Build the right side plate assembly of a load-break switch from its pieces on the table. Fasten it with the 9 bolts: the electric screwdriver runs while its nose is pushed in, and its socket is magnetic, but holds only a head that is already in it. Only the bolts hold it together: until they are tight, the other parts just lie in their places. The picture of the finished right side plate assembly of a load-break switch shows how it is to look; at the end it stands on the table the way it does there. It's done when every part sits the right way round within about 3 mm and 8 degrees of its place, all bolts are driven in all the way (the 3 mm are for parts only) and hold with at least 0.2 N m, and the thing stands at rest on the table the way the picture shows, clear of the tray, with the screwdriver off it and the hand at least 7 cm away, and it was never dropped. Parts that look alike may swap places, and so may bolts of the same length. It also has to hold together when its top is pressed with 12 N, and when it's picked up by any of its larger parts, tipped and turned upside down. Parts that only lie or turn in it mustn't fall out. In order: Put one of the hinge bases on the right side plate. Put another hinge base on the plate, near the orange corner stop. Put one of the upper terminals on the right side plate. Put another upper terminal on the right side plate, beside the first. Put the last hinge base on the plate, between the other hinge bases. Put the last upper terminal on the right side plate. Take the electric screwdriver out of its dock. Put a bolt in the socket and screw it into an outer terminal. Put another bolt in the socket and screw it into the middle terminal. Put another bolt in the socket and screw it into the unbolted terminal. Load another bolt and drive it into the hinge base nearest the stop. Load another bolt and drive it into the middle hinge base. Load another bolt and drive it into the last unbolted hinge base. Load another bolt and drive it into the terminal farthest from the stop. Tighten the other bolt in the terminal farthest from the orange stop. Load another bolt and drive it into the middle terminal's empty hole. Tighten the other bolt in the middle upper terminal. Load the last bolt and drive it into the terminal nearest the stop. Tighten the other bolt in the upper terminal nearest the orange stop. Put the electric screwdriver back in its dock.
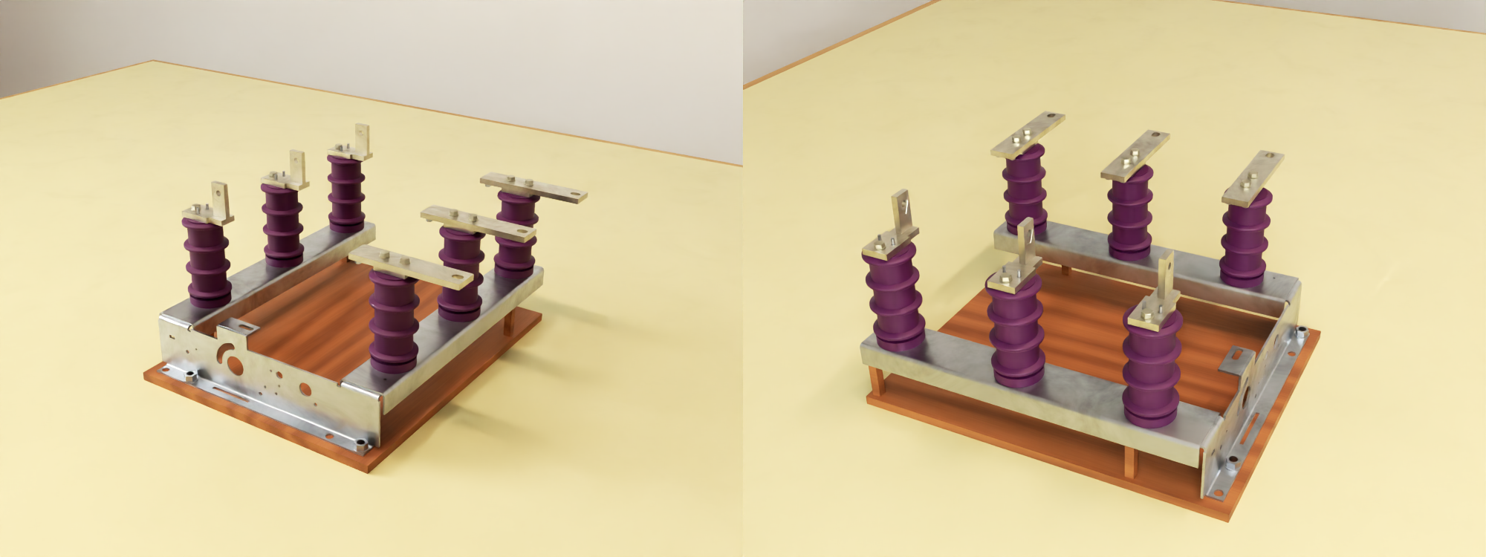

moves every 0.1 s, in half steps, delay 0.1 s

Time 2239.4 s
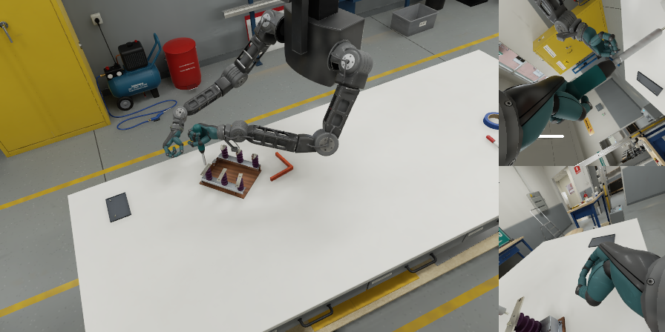C546 R387803565542555428413503451000t518539606i519551608m506543570r490540562e457761667 L411754536417504444556497417000t536437603i520464569m506465569r491468563e552764535

hold
Lm499488491
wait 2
Lr500492490
L500500500
L500506498
L500510498
L500510498
L500510498
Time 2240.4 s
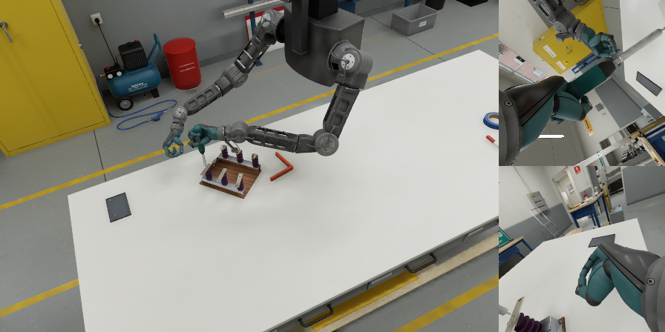C546 R387803565542555428413503451000t518539606i519551608m506543570r490540562e457761667 L411755536417504444556497417000t536437603i520464569m505465568r491468563e553764535

L500510498
L500506500
Lm500488491
L498500500
L496500499
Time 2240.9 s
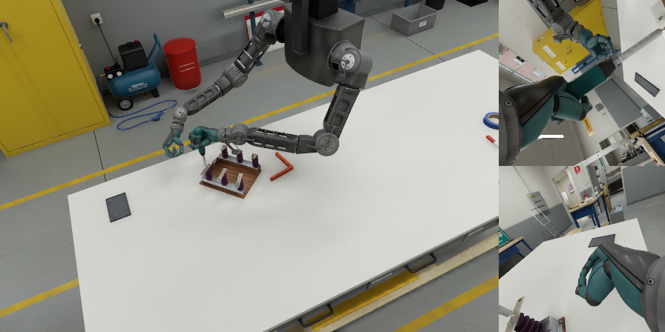C546 R387803565542555428413503451000t518539606i519551608m506543570r490540562e457761667 L412757535417504444556497417000t536437603i520464569m505465568r491468563e553764535

hold
L500498502m500488492
hold
L502500501
L501500498
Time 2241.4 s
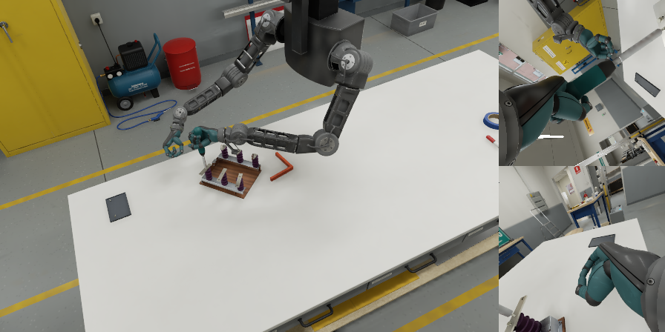C546 R387803565542555428413503451000t518539606i519551608m506543570r490540562e457761667 L411758536417504444556497417000t536437603i520464569m506465569r491468563e553764536

L501498496
L499498496
L496498499r499492490
L496500501i500492487
L497498505
